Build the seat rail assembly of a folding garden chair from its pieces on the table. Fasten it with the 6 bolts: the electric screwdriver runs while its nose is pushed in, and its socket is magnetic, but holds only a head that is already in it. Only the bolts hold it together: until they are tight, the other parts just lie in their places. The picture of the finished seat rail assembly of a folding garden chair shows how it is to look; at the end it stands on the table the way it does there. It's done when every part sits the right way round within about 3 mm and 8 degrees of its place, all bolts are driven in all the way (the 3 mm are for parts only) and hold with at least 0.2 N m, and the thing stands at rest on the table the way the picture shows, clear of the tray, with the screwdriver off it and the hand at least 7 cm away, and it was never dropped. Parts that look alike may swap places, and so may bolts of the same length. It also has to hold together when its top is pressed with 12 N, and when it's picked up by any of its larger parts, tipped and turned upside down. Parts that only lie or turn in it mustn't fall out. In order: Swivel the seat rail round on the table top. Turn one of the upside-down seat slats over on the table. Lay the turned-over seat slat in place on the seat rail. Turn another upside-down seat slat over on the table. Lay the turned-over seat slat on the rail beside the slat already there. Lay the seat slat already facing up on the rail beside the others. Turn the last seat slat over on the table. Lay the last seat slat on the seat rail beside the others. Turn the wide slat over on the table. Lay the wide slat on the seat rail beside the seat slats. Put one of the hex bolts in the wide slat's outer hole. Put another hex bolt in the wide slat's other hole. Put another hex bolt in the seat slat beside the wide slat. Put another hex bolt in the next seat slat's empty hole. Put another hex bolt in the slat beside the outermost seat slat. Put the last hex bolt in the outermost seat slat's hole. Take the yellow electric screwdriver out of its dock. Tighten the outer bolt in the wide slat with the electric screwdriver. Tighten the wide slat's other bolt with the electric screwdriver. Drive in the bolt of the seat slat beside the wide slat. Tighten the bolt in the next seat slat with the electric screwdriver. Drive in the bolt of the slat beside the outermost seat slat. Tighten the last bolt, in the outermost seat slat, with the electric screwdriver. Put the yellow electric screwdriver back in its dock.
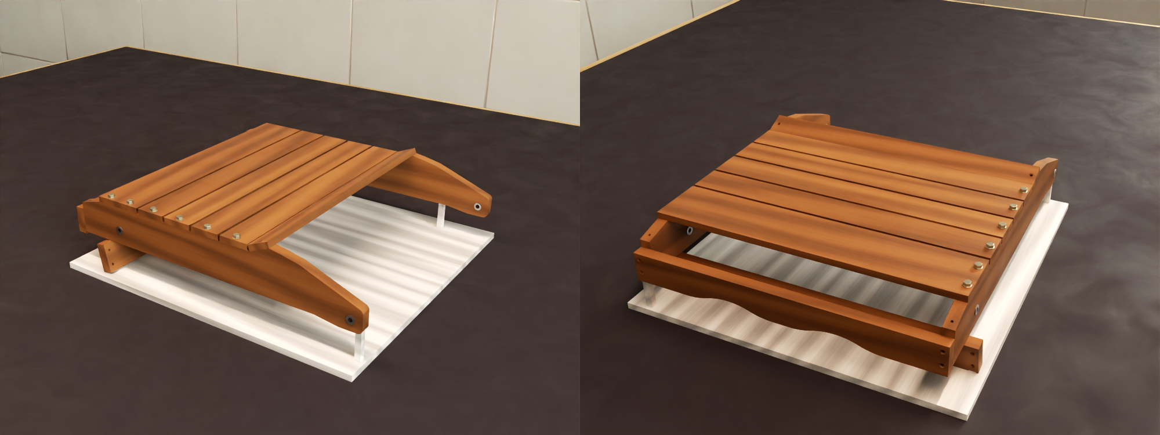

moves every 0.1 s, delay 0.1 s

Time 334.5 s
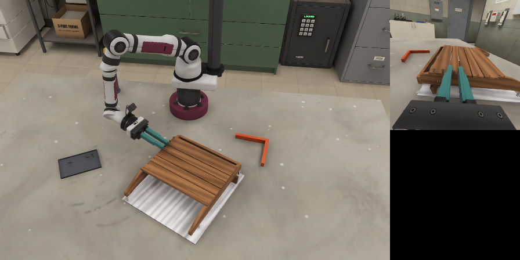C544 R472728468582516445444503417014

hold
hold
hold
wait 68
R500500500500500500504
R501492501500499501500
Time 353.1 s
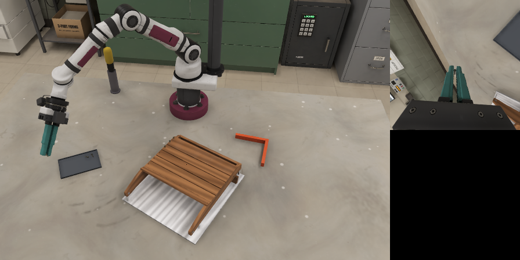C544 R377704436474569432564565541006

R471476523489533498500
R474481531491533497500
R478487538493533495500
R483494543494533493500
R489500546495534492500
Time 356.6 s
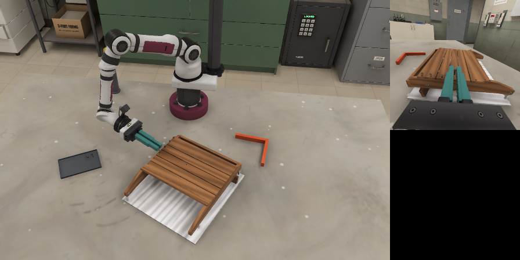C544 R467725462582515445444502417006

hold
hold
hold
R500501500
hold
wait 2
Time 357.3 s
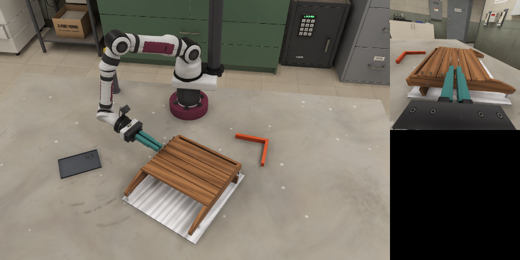C544 R467725462582516445444502417006

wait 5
R500502500
R501503500
R501503500
R500503500
R500503500
R500503500
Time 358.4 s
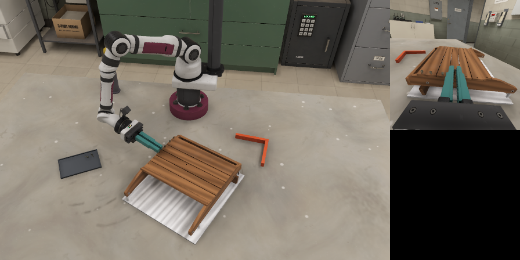C544 R468727462582516445445502417006

R500503500
R500503500
R500500500
hold
hold
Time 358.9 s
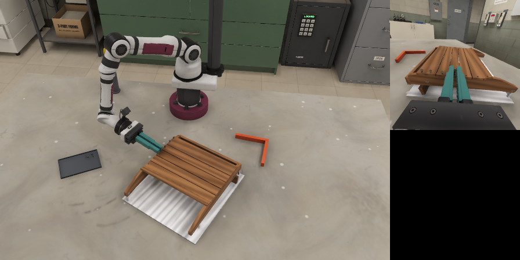C544 R468727462582515445444502417006

hold
hold
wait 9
R500501501
hold
R500502501
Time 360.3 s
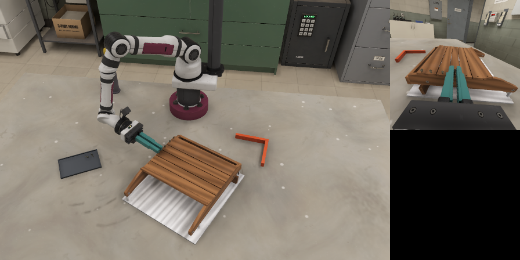C544 R468727462582515445444502417006

R500503500
R500504500
R500500500
hold
hold
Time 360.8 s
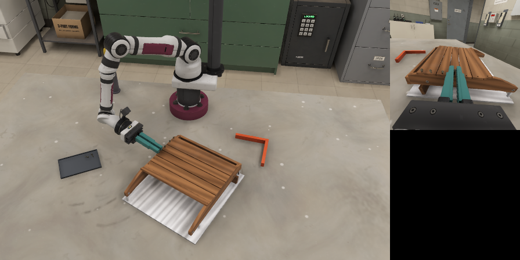C544 R468727462582515445444502417006

hold
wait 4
R500498500
R500495500
R500494500
hold
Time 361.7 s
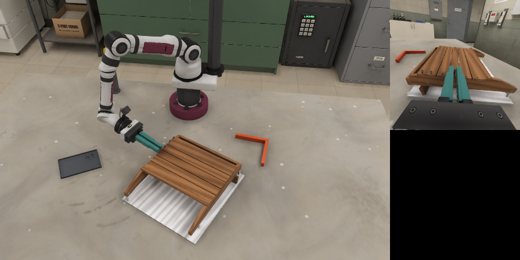C544 R468726462582516445444502417006

hold
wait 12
R500501500
R500502500
R500502500
R500502500
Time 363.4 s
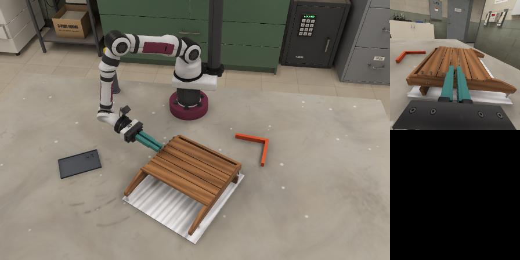C544 R468726462582516445445502417006

R500502500
R500502500
R500503500
R500503499
R500503499
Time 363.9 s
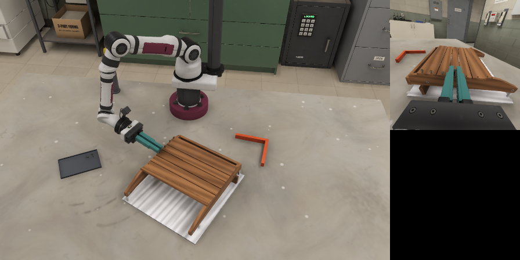C544 R468727462582516445445502417006

R500503500
R500500500
hold
hold
hold
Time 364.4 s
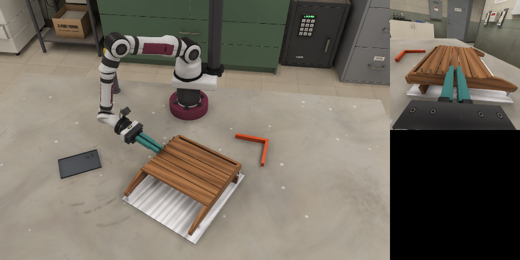C544 R467728462582516445444502417006

hold
hold
hold
hold
hold
R501500500
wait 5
R501501500
R501502500
hold
R501502500
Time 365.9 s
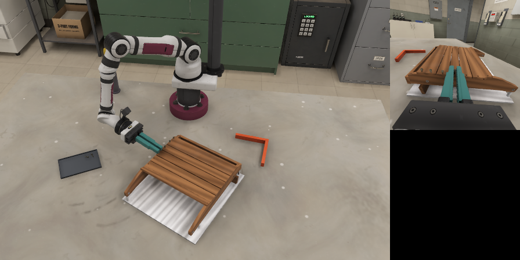C544 R468728462582516445444502417006

hold
R500502500
hold
hold
hold
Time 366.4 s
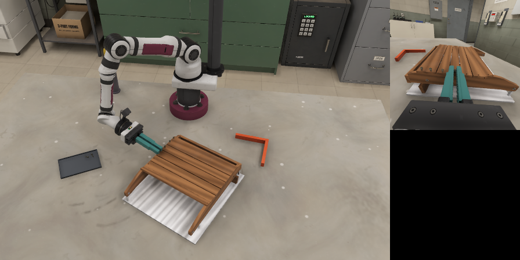C544 R468729462582516445445502417006

hold
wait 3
R500500500500500500514
R500500500500500500508
hold
hold
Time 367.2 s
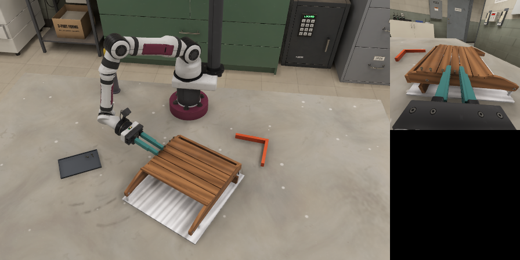C544 R468729462582516445444502417020

hold
hold
hold
hold
hold
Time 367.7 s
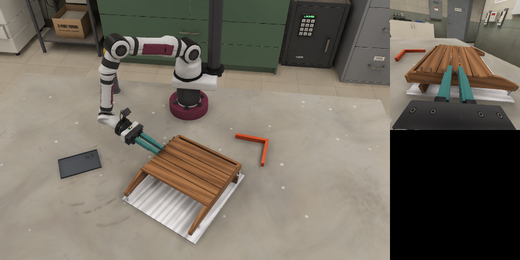C544 R468729462582516445444502417014

hold
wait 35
R500500500500500500504
R500494500501499500500
R499484500501498501500
R492483501504493505500
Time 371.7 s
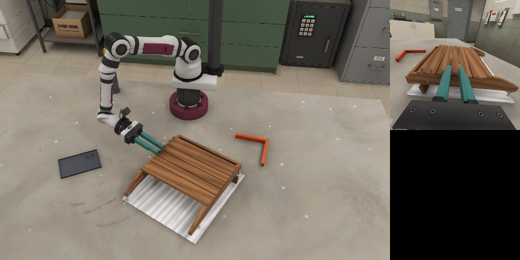C544 R467727462583516446445503416018

R481491503509486511500
R471501504513483517500
R463506504516484521500
R457510505517488524500
R452514506516492527500
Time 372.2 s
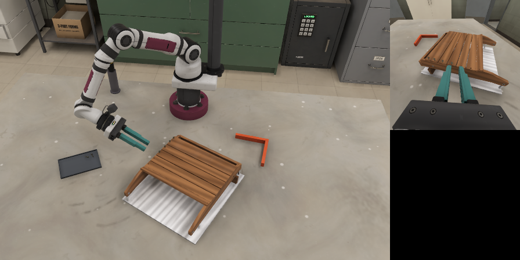C544 R453724463584548474465509407018

R449517508515495528500
R447518510514497529500
R447519512511498530500
R446520513509499530500
R445519513507500530500
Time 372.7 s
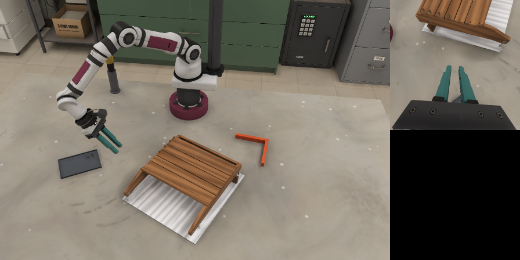C544 R427732467550586495466514407018

R445517513505499530500
R448515511502499528500
R452515506501499525500
R466517503500499518500
R483520501500499510500
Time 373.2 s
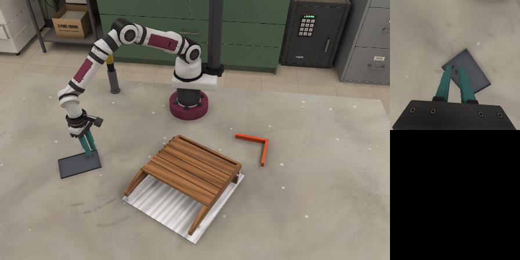C544 R401741472506600500463502407018

R495516500
R500509500
hold
hold
hold
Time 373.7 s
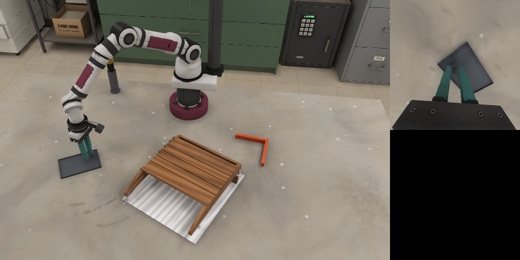C544 R399746472500600500463500407018

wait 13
R499500500500500500492
R494499503500501500500
R488499505500503500500
R490500504
hold
hold
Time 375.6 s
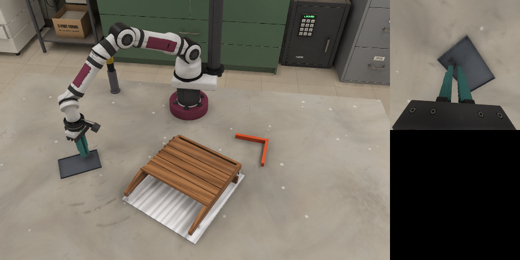C544 R395746473500600500461500408010

hold
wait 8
R500502501
R500504500
R500506500
R500506500
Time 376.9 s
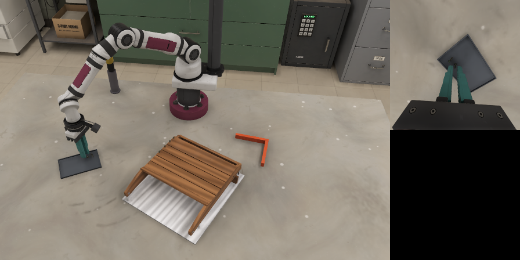C544 R395747474500600500461500408010

R499504500
R499503500
R500502500
R500502500
R500502500
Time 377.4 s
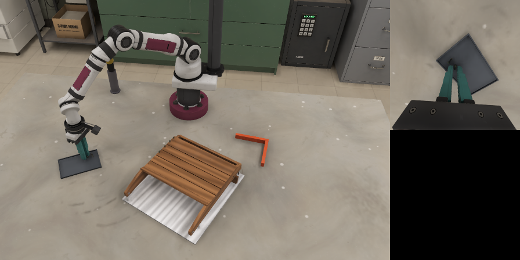C544 R395749474500600500461500408010

R500503500
R500504500
R500500500
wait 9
R501499500
R502499499
R504499498
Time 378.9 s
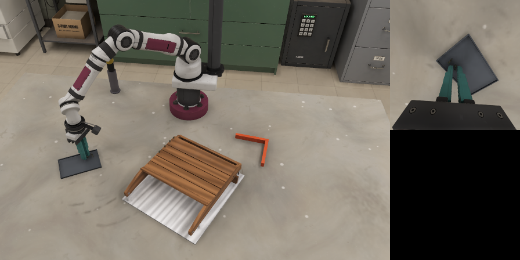C544 R395749474500600500461500408010

R505500498
R505500498
R505500498
R505500498
hold
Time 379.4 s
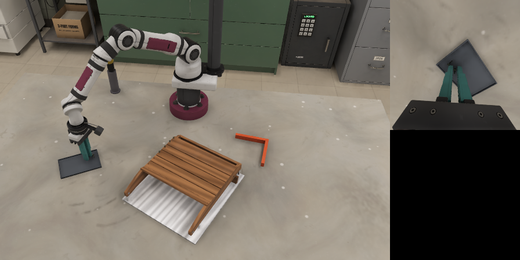C544 R398749472500600500461500408010

hold
hold
hold
hold
hold
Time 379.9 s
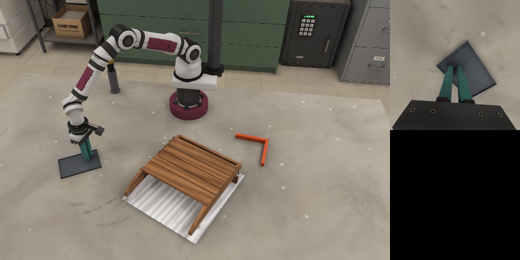C544 R398749472500600500461500408010

hold
R500501500
hold
R500502500
R500500500
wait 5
R500500500500500500490
hold
hold
hold
hold
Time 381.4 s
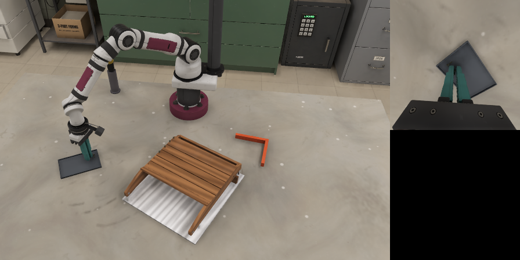C544 R398749472500600500461500408006

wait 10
R500497500
R501486500
R508477499500501496500
R526476495500502486500
R543479490499502477500
R552480485497502473500
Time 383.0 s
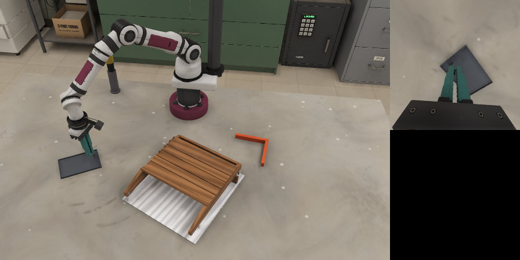C544 R403741472508600500459503409006

R554480481495501471500
R554479480493501470500
R554478480491501470500
R553478481488501470500
R551478483486502470500
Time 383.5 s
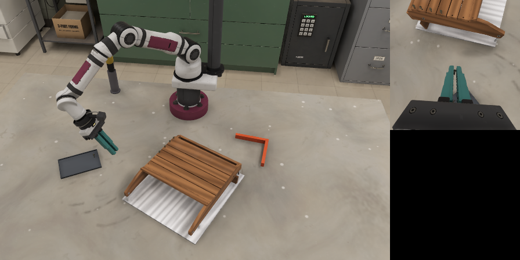C544 R430731463554584491462514409006

R549479486484504470500
R547481489482506471500
R543483491481510473500
R536486492482514476500
R526494493485515481500
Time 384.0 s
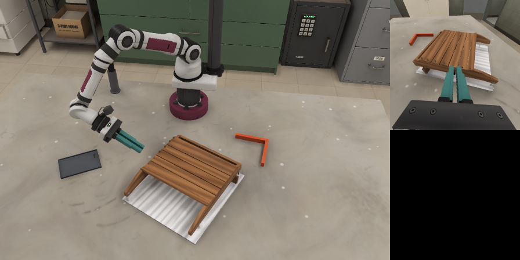C544 R455721457584542466460507409006

R517503494489514486500
R509513497494508492500
R503517499
R500511500
R500503500500501501500
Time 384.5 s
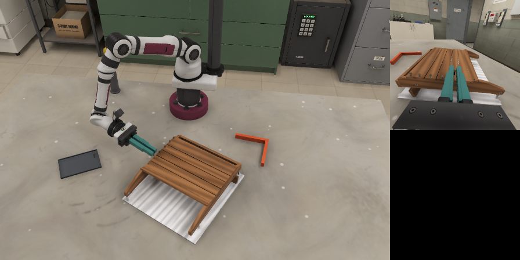C544 R463724455583516446445503417006

R500500500
R500500500500500500500
hold
hold
hold
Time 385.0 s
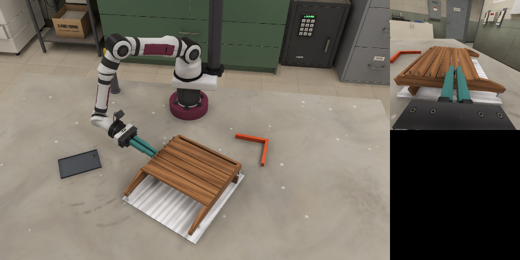C544 R463725455582516445444503417006

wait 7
R500501500
R500502500
R500503500
R500503500
R500502500
R500502500
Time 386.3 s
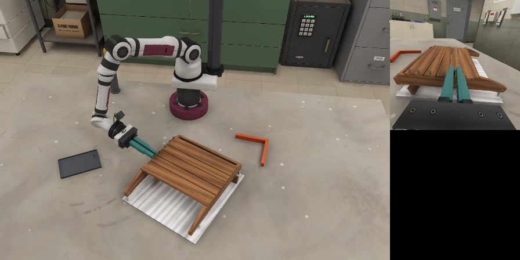C544 R463726455582516445444503417006

R500503500
R500503500
R500503500
R500500500
hold
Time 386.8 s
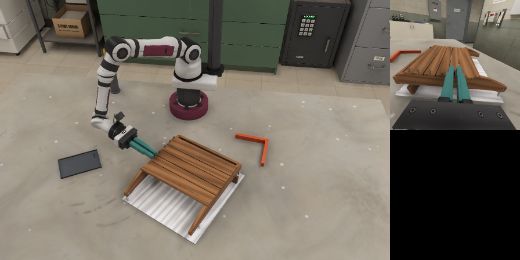C544 R463727455582515445444503417006

hold
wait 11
R500501501
R500502501
hold
R500502499
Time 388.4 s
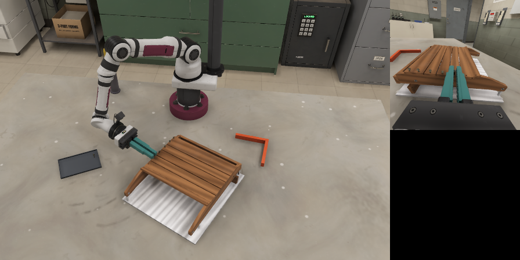C544 R463728455582516445444503417006

R500502499
R500502500
R500502500
R500502500
hold
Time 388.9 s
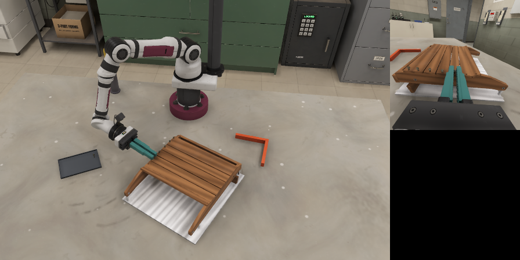C544 R463729455582516445444503417006

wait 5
R500500500500500500515
R500500500500500500508
hold
hold
hold
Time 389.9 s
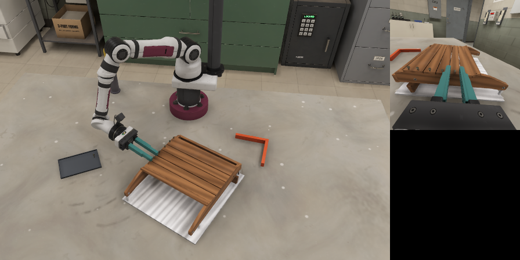C544 R463729455582516445444503417021

hold
hold
R500500500500500500504
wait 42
R500495500499499501504
R499485501498498503500
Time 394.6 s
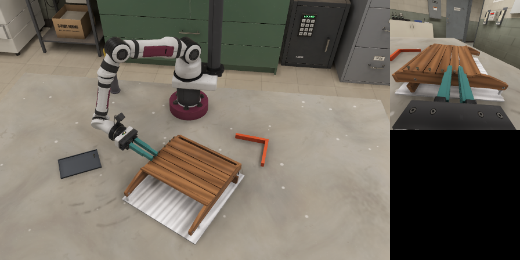C544 R463729455582516445444503417014

R496481502494494508500
R493488504489488516500
R489496505485483522500
R486501506483481524500
R483503506483480524500
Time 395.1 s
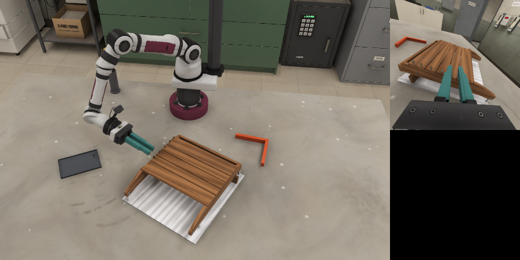C544 R460723457586527456460479411014

R480505506484480524500
R478506506485480524500
R475507506486479524500
R473508507486479524500
R472509509486478523500
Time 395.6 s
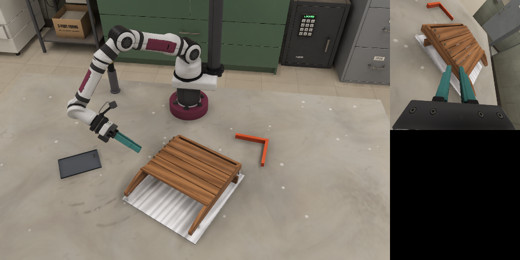C544 R448726459581554476511446417018

R471510510487477523500
R469511511488477523500
R468512512489476523500
R467512514490475522500
R466512515491474521500
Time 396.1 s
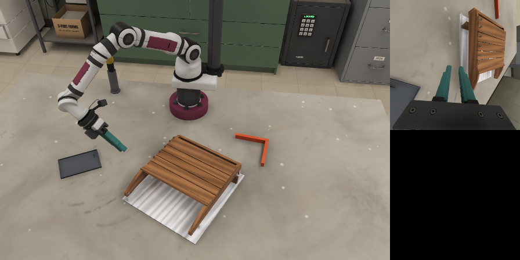C544 R431731464560579490564444448018

R467513516492473521500
R468513515492472520500
R468511515493471519500
R469510514495471518500
R469509513496470518500
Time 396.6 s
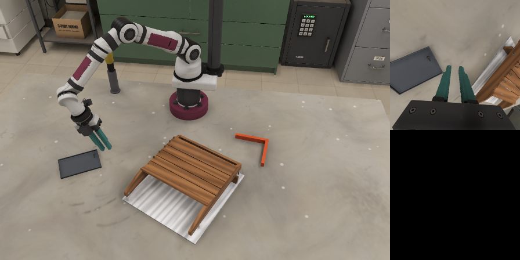C544 R414736471531595498595469497018

R470509511496470518500
R471510509497471516500
R477513506498476513500
R487519503499486508500
R496519502500495504500
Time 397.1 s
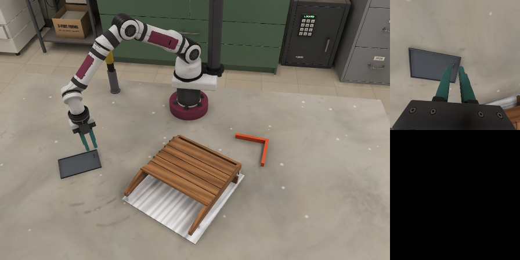C544 R399741474503600501588497548018

R500512501
hold
hold
hold
hold
hold
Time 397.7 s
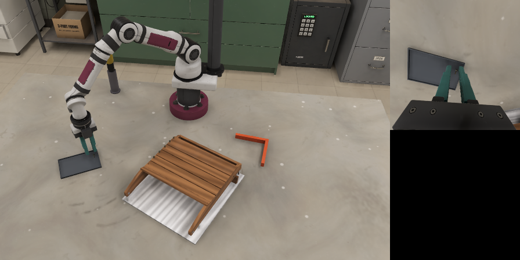C544 R398746475500600501586500552018

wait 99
R500500500500501499492
R502500500502506497500
R504500499503511495500
R505500499503513494500
R504500499502511494500
R503500500501506496500
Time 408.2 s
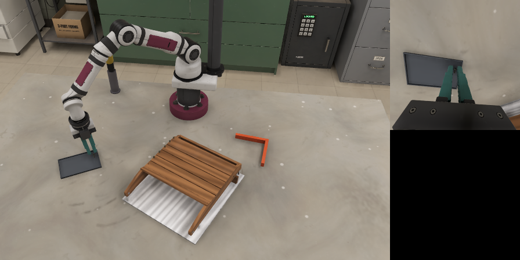C544 R399746475506600504591493540010

R501500500501502499500
R500500500
hold
hold
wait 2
R500502500
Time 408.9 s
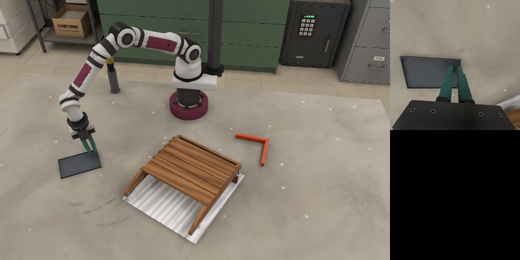C544 R400746475510599505593489535010

R500504500
R500505500
R500504500
R500503500
R500503500
